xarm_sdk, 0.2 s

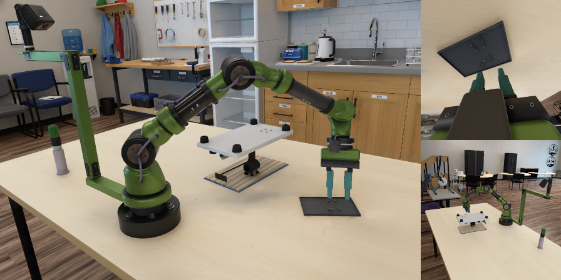R 329 -397 817, -27 -13 -95, 37 -93 2, 33. Camera -481 -666 1258, 71 63 -32, 65 -76 -6
arm.set_servo_cartesian([329.3, -397.3, 816.8, 178.8, 17.5, 21.4])
arm.set_gripper_position(297)

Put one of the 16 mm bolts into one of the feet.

arm.set_servo_cartesian([328.2, -403.3, 798.6, 179.7, 18.0, 23.3])
arm.set_gripper_position(284)
